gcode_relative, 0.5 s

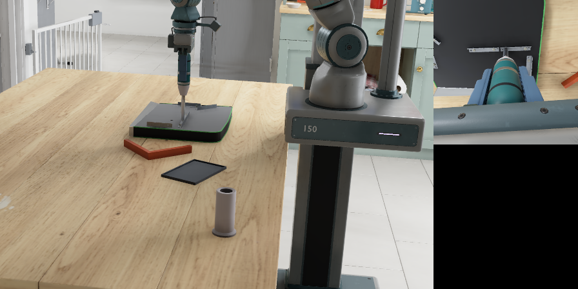R -24 -424 168, 0 1 -100, 100 4 0, 36. Base. Camera 1964 -151 581, -95 -8 -29, -10 99 4

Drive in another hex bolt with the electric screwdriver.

G91 G1 X1.5 Y-2.8 Z-0.4 A0.0 B0.0 C0.0 S26.1
